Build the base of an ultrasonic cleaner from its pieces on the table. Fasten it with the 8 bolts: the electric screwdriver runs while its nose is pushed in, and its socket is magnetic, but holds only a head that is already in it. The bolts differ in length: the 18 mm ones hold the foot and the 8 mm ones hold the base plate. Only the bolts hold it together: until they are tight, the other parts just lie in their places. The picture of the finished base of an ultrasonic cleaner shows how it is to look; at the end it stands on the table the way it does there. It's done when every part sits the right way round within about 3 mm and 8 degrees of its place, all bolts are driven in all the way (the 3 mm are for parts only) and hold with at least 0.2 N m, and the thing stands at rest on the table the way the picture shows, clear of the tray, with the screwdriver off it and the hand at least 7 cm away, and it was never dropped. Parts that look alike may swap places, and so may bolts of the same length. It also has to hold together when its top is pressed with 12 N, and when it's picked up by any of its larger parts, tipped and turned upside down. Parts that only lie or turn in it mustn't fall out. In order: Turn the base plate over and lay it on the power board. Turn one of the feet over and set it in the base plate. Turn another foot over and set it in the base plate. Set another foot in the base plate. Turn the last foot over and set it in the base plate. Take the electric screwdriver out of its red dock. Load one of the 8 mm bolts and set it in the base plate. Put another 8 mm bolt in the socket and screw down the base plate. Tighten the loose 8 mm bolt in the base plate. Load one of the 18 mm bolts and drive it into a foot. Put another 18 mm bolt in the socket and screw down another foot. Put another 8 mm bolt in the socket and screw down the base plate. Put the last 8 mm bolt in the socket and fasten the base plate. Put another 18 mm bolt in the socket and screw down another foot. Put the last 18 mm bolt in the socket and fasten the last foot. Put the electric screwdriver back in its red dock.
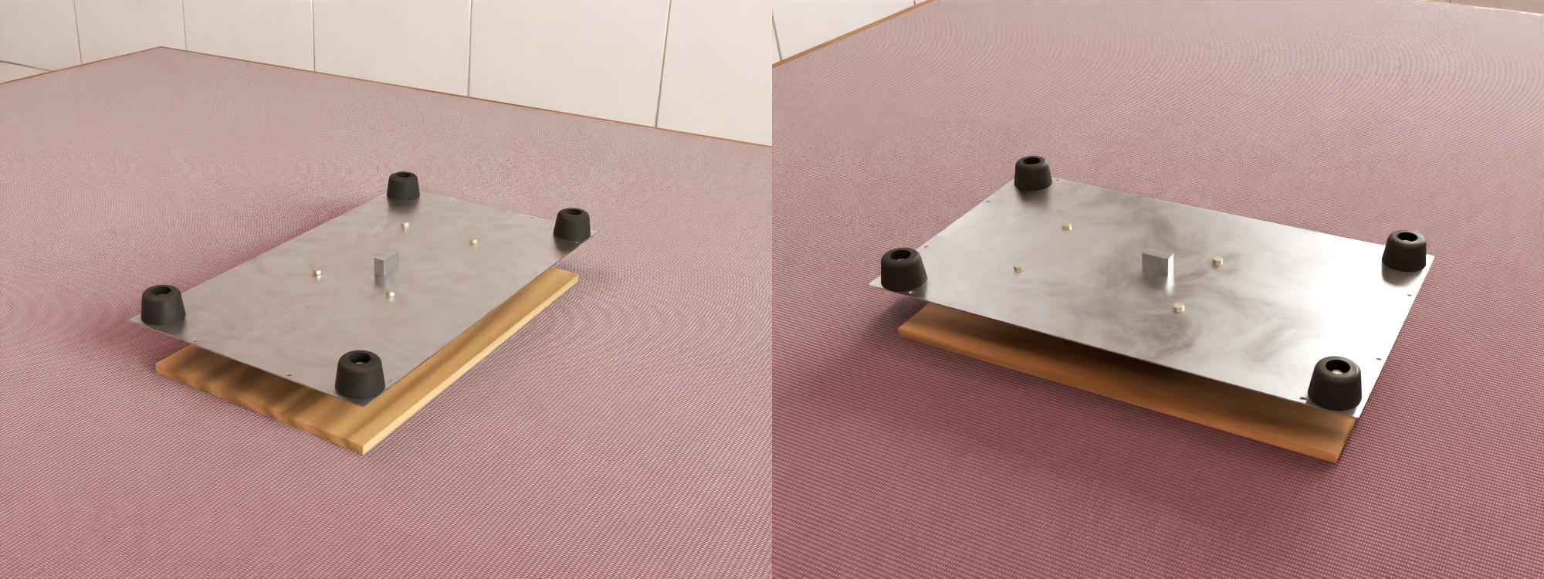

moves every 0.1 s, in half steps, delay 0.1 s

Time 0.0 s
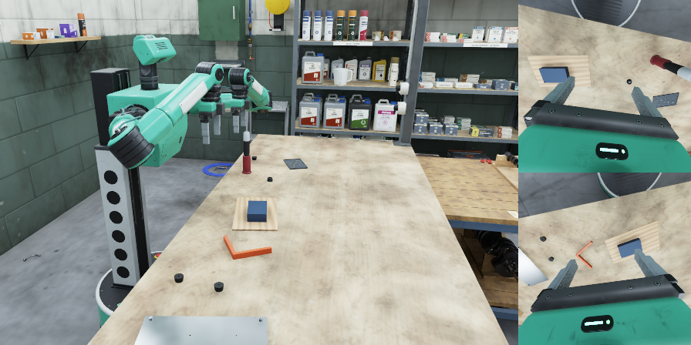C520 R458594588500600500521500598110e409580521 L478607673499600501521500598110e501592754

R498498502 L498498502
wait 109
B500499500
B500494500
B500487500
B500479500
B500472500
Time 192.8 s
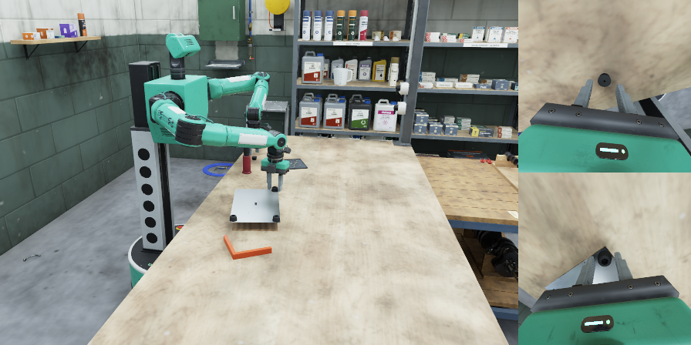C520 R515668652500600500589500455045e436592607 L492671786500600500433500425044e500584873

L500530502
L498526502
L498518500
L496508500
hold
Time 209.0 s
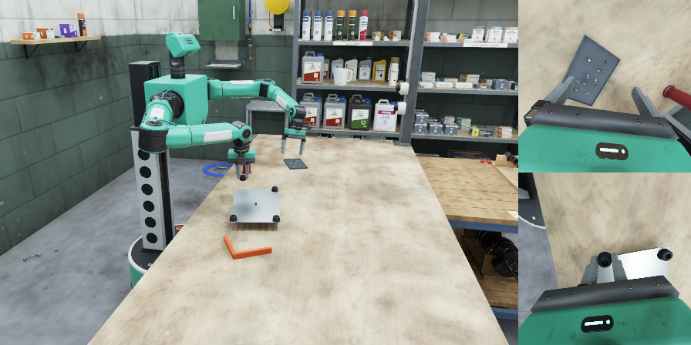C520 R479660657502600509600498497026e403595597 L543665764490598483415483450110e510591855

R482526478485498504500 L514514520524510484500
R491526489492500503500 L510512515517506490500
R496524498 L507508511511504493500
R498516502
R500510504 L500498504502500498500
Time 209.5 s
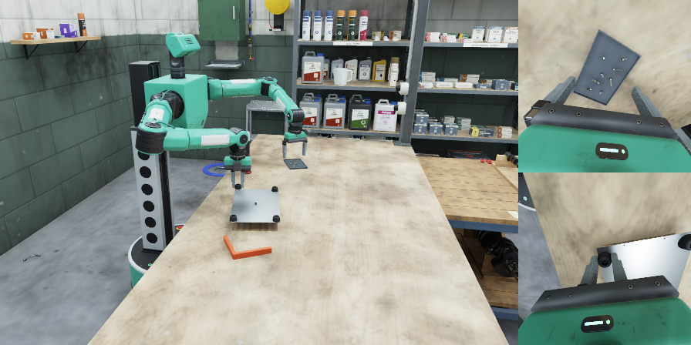C520 R476666652499600500600501498026e403596597 L546669768500600499411499454110e511589851

hold
R500500502
hold
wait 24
R500500504
hold
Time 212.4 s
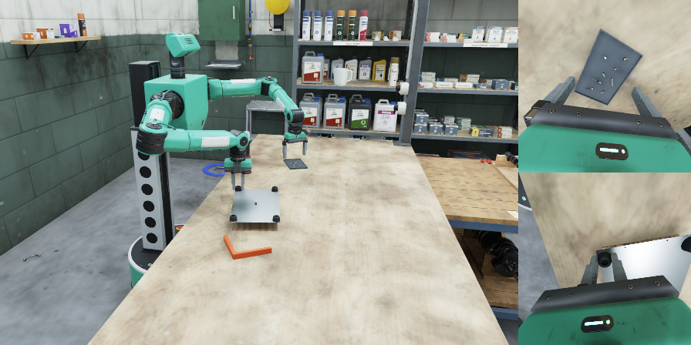C520 R476668653500600500600500498026e404597597 L546669768500600500411500454110e511589851

R500500502
R498500500
R498500502
hold
hold
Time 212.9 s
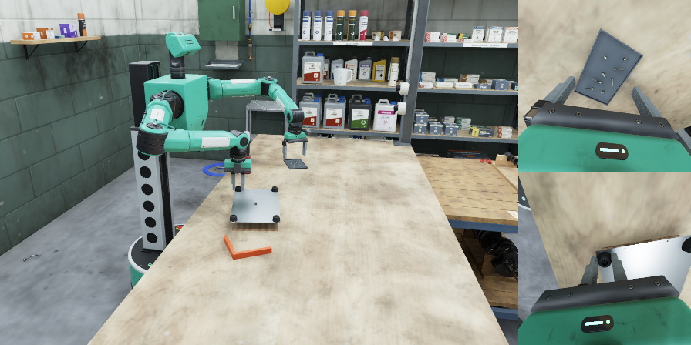C520 R477668653500600500600500498026e404597597 L546669768500600500411500454110e511589851

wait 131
R500500502500500500519
hold
R498498500
hold
hold
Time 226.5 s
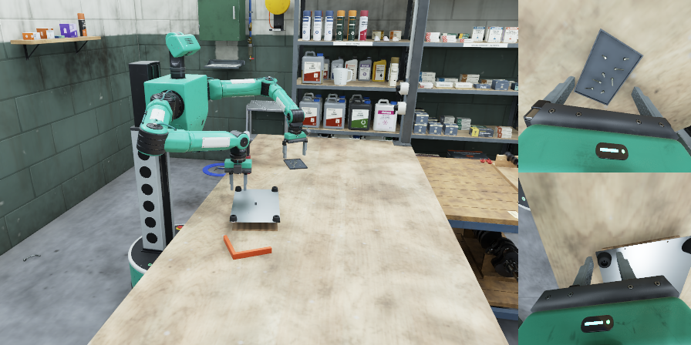C520 R477668653499600500600501498045e404597597 L546669768500600500411500454110e511589851

R500494502
R500488502
R499478506
R501468512
R503460524500504498500
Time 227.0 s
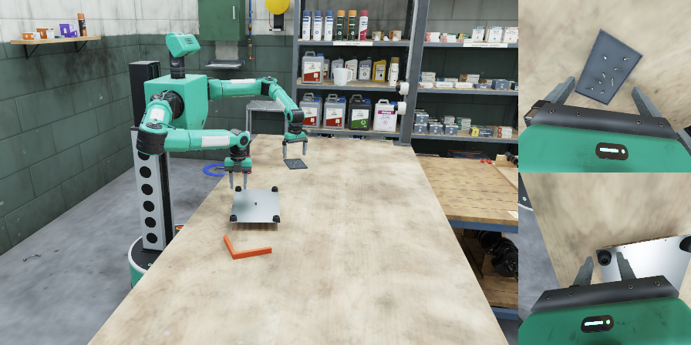C520 R477666653499600500600501498045e404596597 L546669768500600500411500454110e511589851

R504454539500508500514
R502452559500510500500
R502452577498510500500
R501452587498512500500
R503452587500512500500e582488521
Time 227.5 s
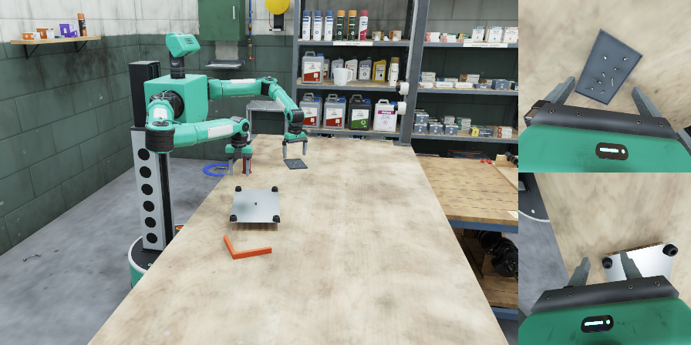C520 R478655665500600500600500491059e413595599 L546669768500600500411500454110e511589851

R505454587502514500500 Le500502496
R505454585500514500500
R505456583500512500500
R507458583502512500500
R507458583502514500500
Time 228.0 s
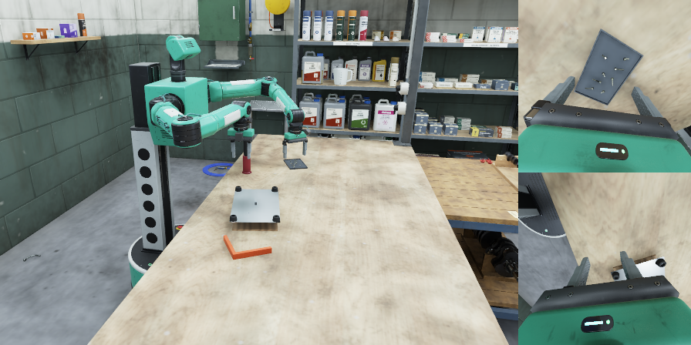C520 R479643688500600499598500479059e435592607 L546669768500600500411500454110e511588851

R505458585500514500500
R505458585500512500500
R509458583500512500500
R509458583500512500500
R509456583500512500500
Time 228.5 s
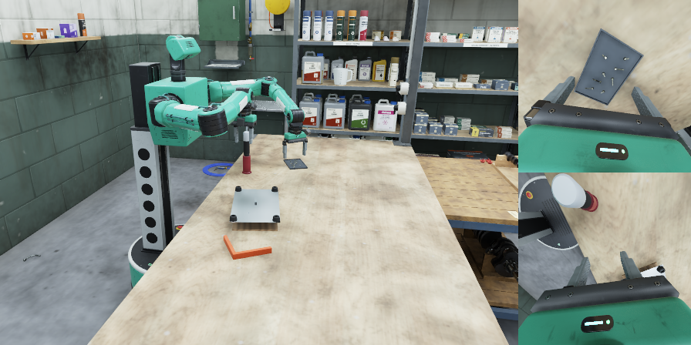C520 R481631710500600499594500467059e457585622 L546669768500600500411500454110e511588851

R505458583502512500500
R501464583502512498500
R499476568500510498500
R499488550500508500500
R499498526
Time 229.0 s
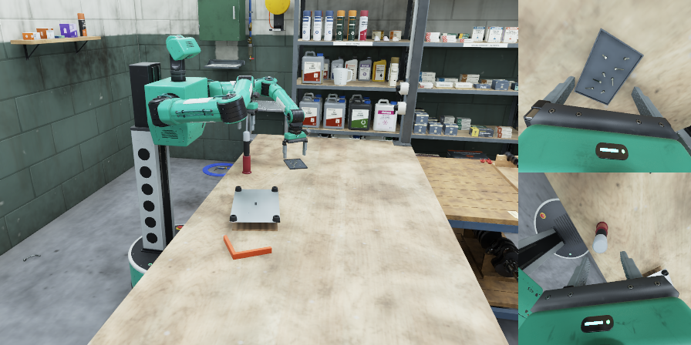C520 R483622732500600499590499457059e473577641 L546669768500600500411500454110e511588851

R501502508
R500502500
hold
hold
hold
hold
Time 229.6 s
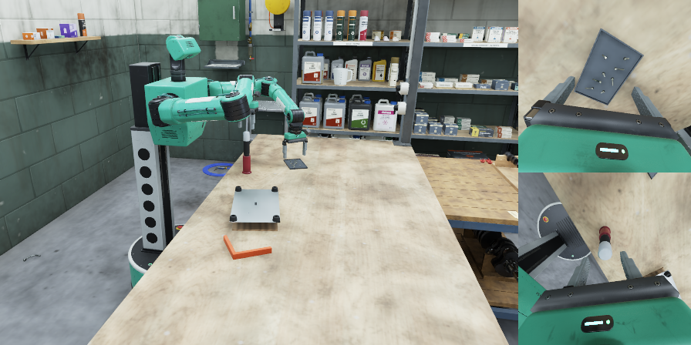C520 R483622735500600500589500455059e475577644 L546669768500600500411500454110e511588851

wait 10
R498500500
R498510500
R498526498
R496544498
R496558498
R494568497
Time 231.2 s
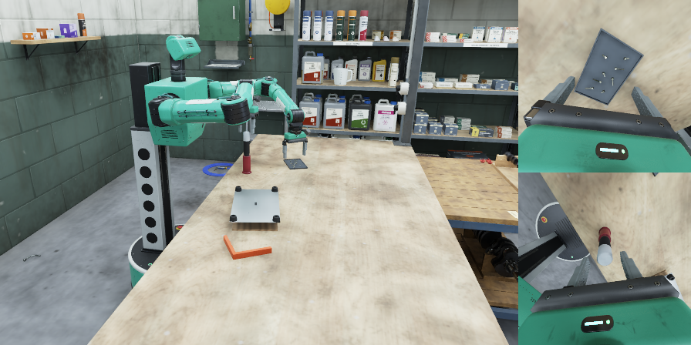C520 R483629735500600500589500455059e475580643 L546669768500600500411500454110e511588851

R494570497
R496564498
R498554500
R500536502
R500516502
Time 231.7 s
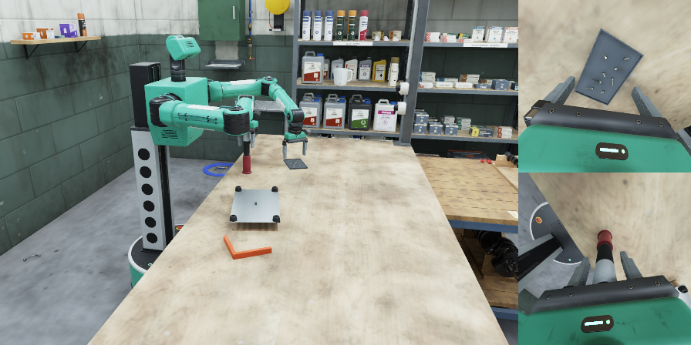C520 R483647735499600500589500455059e475591643 L546669768500600500411500454110e511588851

R500504502
R498500500
R496498500500500500460
R498500500500500500460
R498500500500500498460
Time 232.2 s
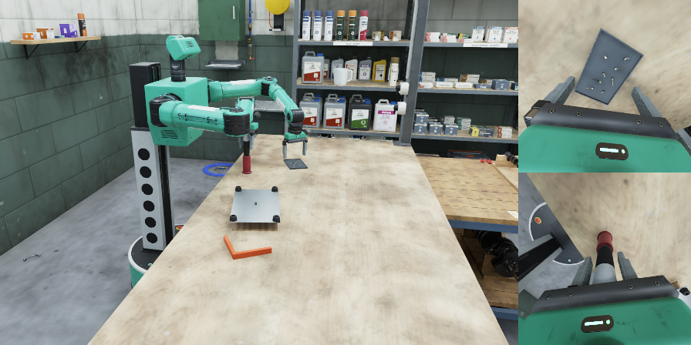C520 R483648735500600500589500455038e476593643 L546669768500600500411500454110e511588851

R496500500500500500490
R496500500500500500490
R496500500500500500490
hold
hold
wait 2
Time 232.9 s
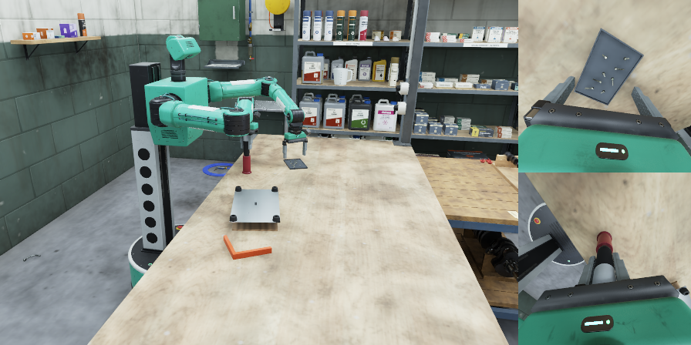C520 R483648735501600500589499455031e476592643 L546669768500600500411500454110e511588851

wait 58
R498494500 L496498502500504500500
R498486502 L496500504500508500460
R498472502 L493500509500516500460
R500458500 L493498513500524500460
R500446498 L492498517500530500460
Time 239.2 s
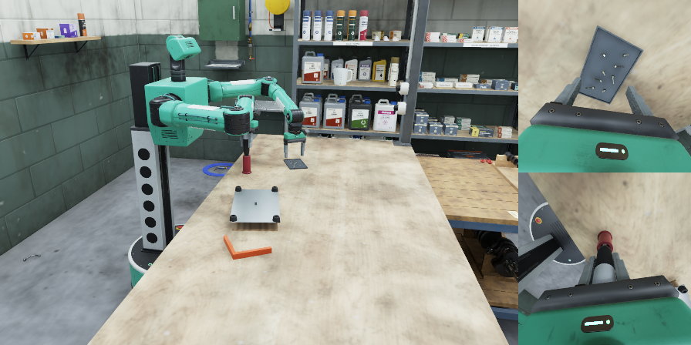C520 R483644735500600500589500455031e476591643 L545669770500600500408500462076e511589852

R498440498 L490500517500534500460
R500438500e496462500 L490502519500536500461
R502440502 L490500519500536498500e495500513
R502440500 L490500519500536498500
R501442494500502500500 L490500519500536500500
